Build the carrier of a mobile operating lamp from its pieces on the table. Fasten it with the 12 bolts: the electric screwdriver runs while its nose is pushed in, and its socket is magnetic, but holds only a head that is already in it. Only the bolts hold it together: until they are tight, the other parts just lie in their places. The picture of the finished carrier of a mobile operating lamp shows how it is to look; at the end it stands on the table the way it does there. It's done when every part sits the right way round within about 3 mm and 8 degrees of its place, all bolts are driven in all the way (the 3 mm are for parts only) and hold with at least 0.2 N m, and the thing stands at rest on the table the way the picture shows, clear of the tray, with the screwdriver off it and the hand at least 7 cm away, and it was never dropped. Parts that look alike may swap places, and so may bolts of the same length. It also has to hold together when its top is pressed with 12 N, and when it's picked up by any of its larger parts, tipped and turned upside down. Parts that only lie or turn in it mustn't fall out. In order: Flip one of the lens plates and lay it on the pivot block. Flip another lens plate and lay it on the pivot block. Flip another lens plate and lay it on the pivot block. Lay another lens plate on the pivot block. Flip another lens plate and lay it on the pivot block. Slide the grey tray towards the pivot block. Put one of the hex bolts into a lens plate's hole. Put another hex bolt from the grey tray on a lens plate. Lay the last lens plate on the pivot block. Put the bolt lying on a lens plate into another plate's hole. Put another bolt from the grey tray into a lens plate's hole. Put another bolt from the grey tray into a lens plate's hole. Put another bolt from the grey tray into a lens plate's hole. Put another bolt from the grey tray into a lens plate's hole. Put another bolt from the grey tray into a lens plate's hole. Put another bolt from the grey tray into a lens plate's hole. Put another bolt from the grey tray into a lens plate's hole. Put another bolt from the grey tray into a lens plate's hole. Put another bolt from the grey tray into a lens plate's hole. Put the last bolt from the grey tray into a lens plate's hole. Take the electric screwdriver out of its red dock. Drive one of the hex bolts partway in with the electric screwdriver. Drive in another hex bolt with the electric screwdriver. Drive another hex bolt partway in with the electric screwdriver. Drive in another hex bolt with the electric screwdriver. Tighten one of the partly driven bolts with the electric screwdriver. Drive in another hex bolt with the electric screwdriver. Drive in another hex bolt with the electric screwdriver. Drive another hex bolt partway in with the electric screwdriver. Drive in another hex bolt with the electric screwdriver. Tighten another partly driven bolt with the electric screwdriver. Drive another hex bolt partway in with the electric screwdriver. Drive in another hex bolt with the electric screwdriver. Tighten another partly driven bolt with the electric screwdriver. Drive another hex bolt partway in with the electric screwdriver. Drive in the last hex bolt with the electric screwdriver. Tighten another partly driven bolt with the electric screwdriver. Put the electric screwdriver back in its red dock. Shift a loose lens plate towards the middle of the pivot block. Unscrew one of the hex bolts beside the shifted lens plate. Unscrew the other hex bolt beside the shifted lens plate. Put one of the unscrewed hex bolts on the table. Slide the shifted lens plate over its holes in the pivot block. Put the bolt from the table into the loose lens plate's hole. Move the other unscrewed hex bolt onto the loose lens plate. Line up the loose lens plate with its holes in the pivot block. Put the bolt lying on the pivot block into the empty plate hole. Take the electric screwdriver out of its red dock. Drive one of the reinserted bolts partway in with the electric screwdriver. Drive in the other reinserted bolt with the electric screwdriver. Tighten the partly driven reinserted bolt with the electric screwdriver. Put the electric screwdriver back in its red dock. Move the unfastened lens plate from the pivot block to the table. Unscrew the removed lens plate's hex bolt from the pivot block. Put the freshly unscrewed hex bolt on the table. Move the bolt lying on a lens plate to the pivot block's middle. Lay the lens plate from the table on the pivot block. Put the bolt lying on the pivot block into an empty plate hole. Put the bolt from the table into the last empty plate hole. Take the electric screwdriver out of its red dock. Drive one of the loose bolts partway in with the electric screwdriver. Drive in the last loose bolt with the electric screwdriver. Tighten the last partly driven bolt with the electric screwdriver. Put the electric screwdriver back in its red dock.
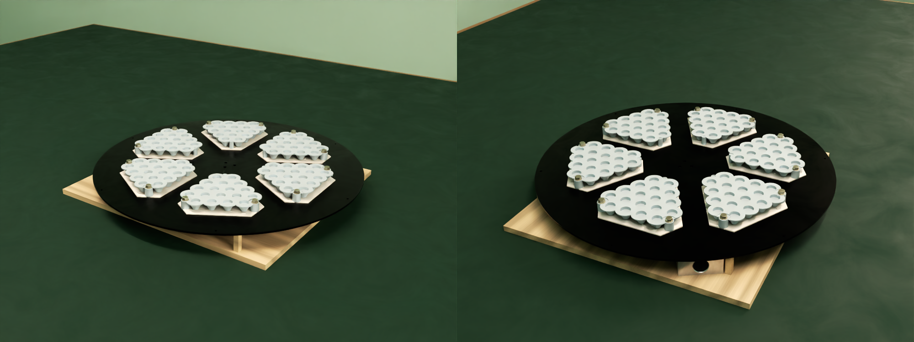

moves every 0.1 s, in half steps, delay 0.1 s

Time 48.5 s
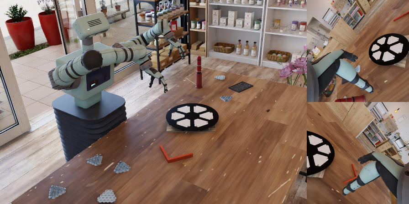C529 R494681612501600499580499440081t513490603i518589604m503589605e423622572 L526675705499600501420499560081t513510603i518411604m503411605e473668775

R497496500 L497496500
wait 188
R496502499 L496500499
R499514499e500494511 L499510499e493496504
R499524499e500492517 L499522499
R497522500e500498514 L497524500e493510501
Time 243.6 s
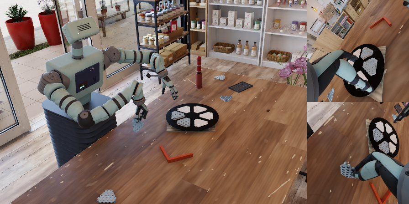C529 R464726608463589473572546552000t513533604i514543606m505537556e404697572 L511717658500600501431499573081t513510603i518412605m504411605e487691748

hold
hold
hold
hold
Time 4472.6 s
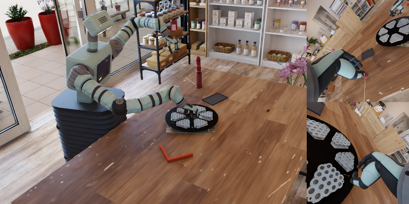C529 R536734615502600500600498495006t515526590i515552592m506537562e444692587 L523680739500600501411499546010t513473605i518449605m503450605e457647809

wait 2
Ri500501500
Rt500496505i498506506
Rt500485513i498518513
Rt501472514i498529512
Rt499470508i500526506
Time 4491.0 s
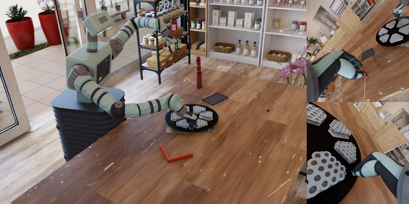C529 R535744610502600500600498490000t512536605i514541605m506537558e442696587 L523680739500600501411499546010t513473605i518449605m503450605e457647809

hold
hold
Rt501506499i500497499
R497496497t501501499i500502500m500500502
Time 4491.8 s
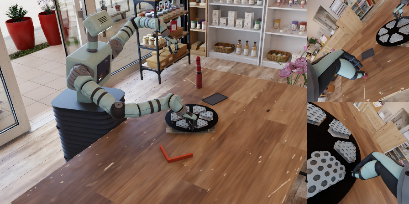C529 R535744609502600500600498490000t512531605i513548605m506537562e442696587 L523680739500600501411499546010t513473605i518449605m503450605e457647809

hold
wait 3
R497496500
R497494500
R499490499
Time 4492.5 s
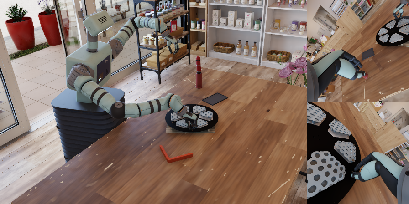C529 R535744609502600500600498490001t512530605i513549605m506537562e442696587 L523680739500600501411499546010t513473605i518449605m503450605e457647809

R499486499
R497482500
R496480501
R496480501
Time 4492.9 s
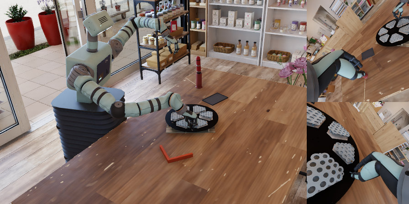C529 R535741610502600500600498490001t512530605i513549605m506537562e442695586 L523680739500600501411499546010t513473605i518449605m503450605e457647809

R497482500
R499486499
hold
hold
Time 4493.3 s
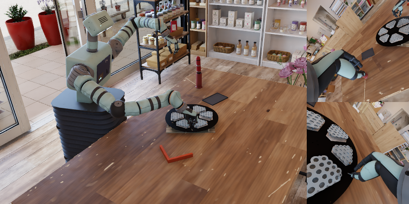C529 R535738610502600500600498490001t512530605i513549605m506537562e442694586 L523680739500600501411499546010t513473605i518449605m503450605e457647809

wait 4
Rt500499500i500501500
Rt500492502i499510502
Rt500478502i499525502
Rt500467500i499534499
Rt500467497i500530496
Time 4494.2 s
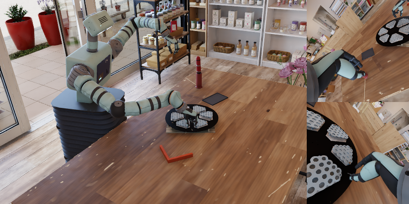C529 R535738610502600500600498490030t512511607i512571608m506537562e442694586 L523680739500600501411499546010t513473605i518449605m503450605e457647809

Rt501478496i501518496
hold
hold
hold
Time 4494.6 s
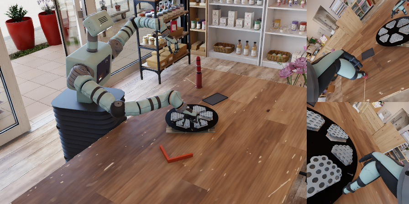C529 R535738610502600500600498490060t513490603i513589604m506537562e442694586 L523680739500600501411499546010t513473605i518449605m503450605e457647809

Rt500499500
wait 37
Rt500504501i500491500
R497498497503500500500t500509500i500484492
R496500496506500500500t500511496i500483488
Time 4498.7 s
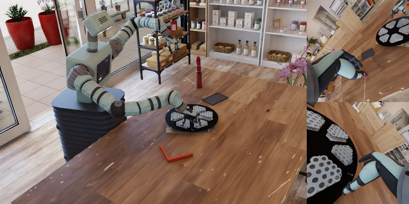C529 R535739609502600501600498490053t513493604i513579603m506537562e442694586 L523680739500600501411499546010t513473605i518449605m503450605e457647809

R496500493507500499500t500512491i500488488
R497500494508498500500t500512487i501490494
R497500494510498502500t500511490i501490498
R499502493511498500500t500512494i501489500
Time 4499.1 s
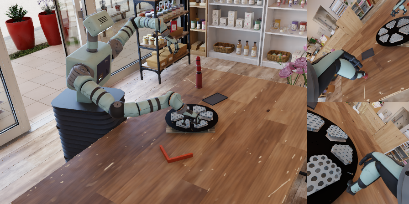C529 R535739608501600508600500491029t513509593i514564592m506537562e441695585 L523680739500600501411499546010t513473605i518449605m503450605e457647809

R499502493510498499500t500511498i501489500
R496502493510498499500t501511499i500495500
R496500493511498500500t501509500i500496500
R499500493510498502500i500498500
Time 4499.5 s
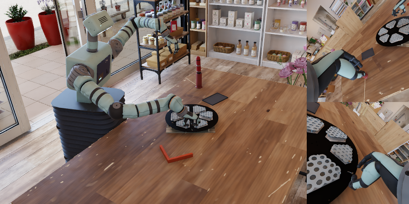C529 R535740607501599516600500493012t514521591i514555592m506537562e440696584 L523680739500600501411499546010t513473605i518449605m503450605e457647809

R500500494510498502500t500502500i500498499
R500500494510498499500t500502497i502492496m500500499
R499500493510498499500t501510494i503485492m500500497
R496500493508498500500t502516491i504483489
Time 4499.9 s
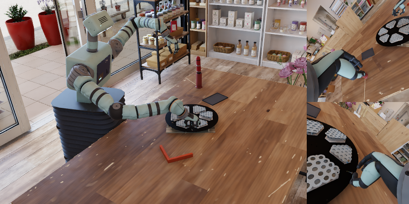C529 R536741606500597523600501494003t514526589i516547588m506537561e440696585 L523680739500600501411499546010t513473605i518449605m503450605e457647809

R496500493506500500500t500496502i498506503m499500502
R496498496504500501500t500495503m499500502
Ri498511506
Rt500498502m500500501
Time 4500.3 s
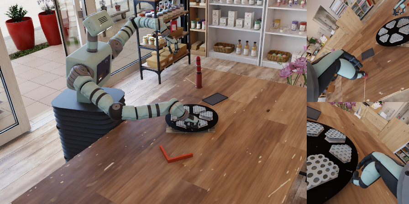C529 R535741605499596527600502495005t515526589i515551591m505537562e440697585 L523680739500600502411499546010t513473605i518449605m503450605e457647809

hold
Rt500500501
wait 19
R499498501
R497500503
R496502504
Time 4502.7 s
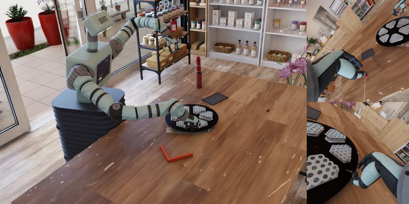C529 R535741605499596526600502495006t515526591i515553592m505537562e440697585 L523680739500600502411499546010t513473605i518449605m503450605e457647809

R497504506
R499504507500498500500
R499504507
R499504507
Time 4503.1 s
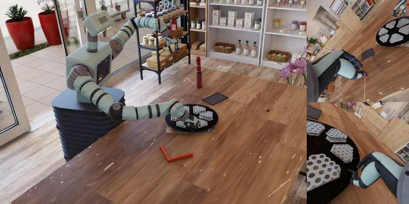C529 R535743606499597526600502496006t515526591i515553592m505537562e441698586 L523680739500600502411499546010t513473605i518449605m503450605e457647809

R499506507
R497506506501498499500
R497506506
R497506503
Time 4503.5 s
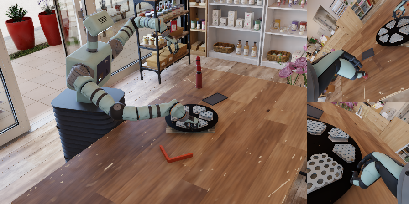C529 R535745608499596527600502497006t515526591i515553592m505537562e441699587 L523680739500600501411499546010t513473605i518449605m503450605e457647809

R499508501
R497508500
R497508500
R497508500
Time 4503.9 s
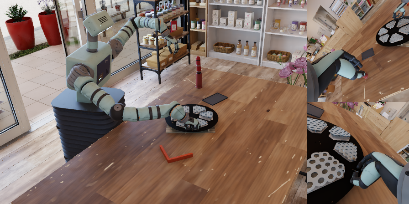C529 R535747608499596527600502497006t515526591i515553592m505537562e441700588 L523680739500600501411499546010t513473605i518449605m503450605e457647809

R497496500
hold
hold
hold
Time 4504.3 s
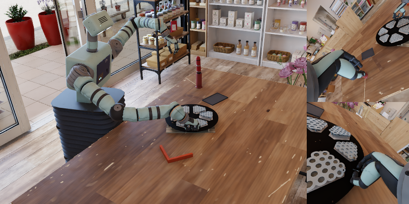C529 R536748608499596527600502497006t515526590i515553591m505537562e441700588 L523680739500600501411499546010t513473605i518449605m503450605e457647809

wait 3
R497500500
R496502501t500501500i500498500
R496502501
Rt500503499i500496499m500500498
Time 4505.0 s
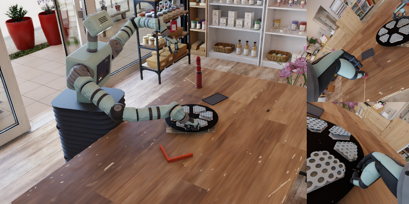C529 R535748608499596527600501497005t515527590i515552591m505537562e441700588 L523680739500600501411499546010t513473605i518449605m503450605e457647809

R497502500t501506498i501495498m500500497
Ri501495498
Rm500500497
Rt500503499i500497500
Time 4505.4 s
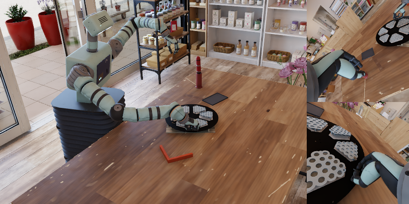C529 R536748608499596527600502497000t516532589i516547589m505537560e441700588 L523680739499600501411499546010t513473605i518449605m503450605e457647809

Rm500500497
Rt499503499i500498500
Rt500501501i500500501m500500497
Ri500499501
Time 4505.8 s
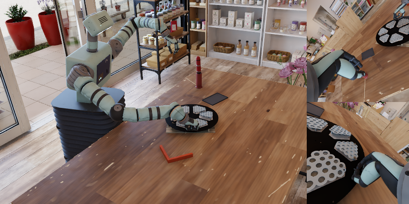C529 R535748608499596527600502497000t515534588i516545589m505537556e441700588 L523680739500600501411499546010t513473605i518449605m503450605e457647809

Rt500502500i500498500
Rt500501500
Rt500502500m500500501
hold
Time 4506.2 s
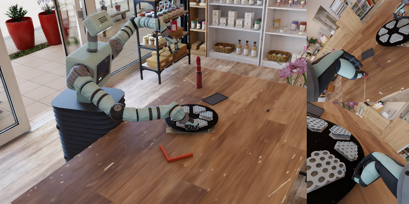C529 R535748608499596527600502497000t515534589i516545590m505537555e441700588 L523680739500600501411499546010t513473605i518449605m503450605e457647809

hold
Rm500500501
hold
hold
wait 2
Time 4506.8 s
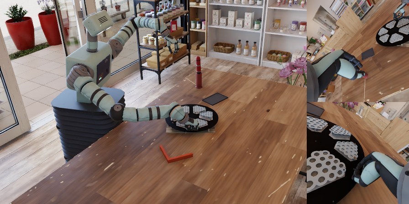C529 R535748608499596527600502497000t515534589i516545590m505537556e441700588 L523680739500600501411499546010t513473605i518449605m503450605e457647809

hold
hold
hold
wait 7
R497494500
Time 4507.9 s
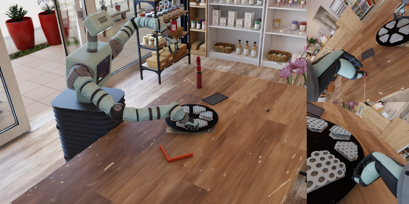C529 R535748608499596527600502497000t515534589i516545590m505537556e441700588 L523680739500600501411499546010t513473605i518449605m503450605e457647809

R497488500m500500499
R496480499t500501500i500499500
R493476499499496499500m500501500
R487482498499488499500m500500501
